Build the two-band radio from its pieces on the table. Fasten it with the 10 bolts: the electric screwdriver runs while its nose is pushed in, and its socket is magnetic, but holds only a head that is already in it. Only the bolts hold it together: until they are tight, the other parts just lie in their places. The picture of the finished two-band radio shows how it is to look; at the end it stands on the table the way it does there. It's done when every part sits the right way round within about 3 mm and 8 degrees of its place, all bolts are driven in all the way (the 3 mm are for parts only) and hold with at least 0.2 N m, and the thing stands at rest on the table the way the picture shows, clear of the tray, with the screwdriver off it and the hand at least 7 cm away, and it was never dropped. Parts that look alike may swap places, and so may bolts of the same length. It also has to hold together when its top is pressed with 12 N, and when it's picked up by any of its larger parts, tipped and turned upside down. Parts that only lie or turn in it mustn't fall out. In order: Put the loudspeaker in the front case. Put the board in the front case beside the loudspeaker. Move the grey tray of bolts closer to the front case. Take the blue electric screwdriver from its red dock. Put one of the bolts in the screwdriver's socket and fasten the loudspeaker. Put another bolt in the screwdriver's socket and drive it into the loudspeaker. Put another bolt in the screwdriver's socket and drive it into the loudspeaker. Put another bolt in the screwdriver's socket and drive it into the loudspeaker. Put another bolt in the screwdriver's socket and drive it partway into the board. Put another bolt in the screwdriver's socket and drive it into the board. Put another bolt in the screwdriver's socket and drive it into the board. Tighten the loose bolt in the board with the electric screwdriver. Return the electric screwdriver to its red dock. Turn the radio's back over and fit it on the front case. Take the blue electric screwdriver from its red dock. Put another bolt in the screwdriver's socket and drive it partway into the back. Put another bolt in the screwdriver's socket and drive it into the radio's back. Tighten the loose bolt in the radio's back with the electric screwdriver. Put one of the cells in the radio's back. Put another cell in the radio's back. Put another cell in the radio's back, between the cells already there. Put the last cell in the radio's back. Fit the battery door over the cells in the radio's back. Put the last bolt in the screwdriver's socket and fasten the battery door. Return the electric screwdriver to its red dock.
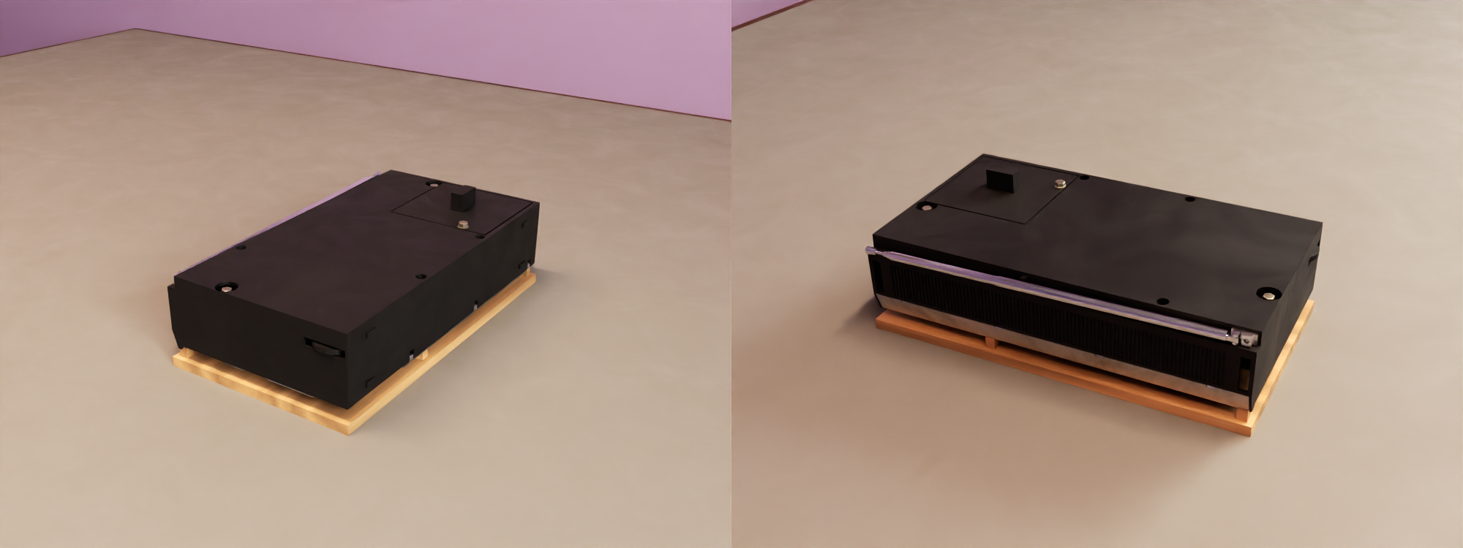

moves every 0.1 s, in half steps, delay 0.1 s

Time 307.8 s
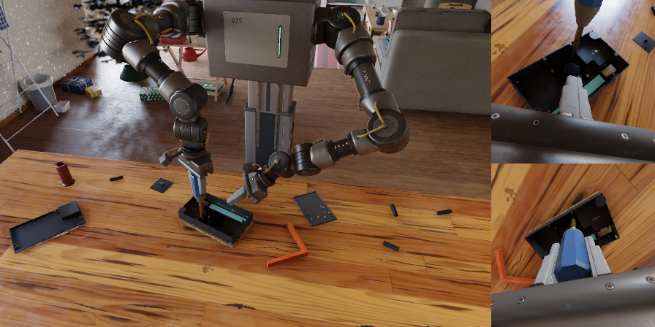C538 R458680449500600500433500574034e418573477 L480699453422561488485500599000e591629448

R500498500
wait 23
R500500500
R502502499
R500502497
R500502500
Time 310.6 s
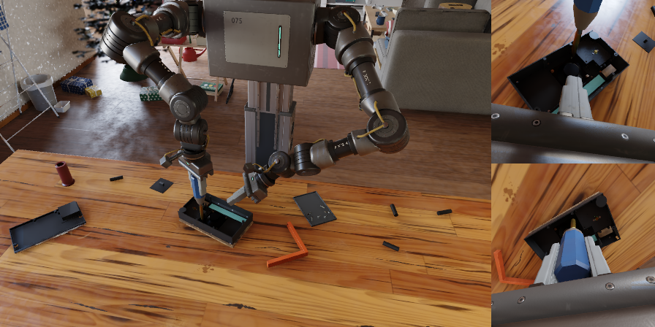C538 R458681449500600500433500575034e419573477 L480699453422561488485500599000e591629448

R501500502
R501498504
R498500504
R496500501
R498500497
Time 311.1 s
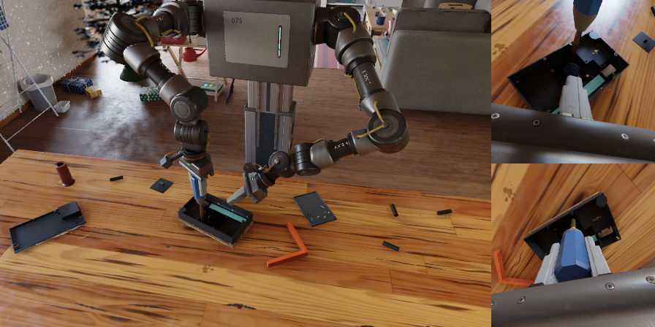C538 R458682449500600500433500575034e418574476 L480699453422561488485500599000e591629448

hold
R503498500
L500500500
R501498504
R497498502
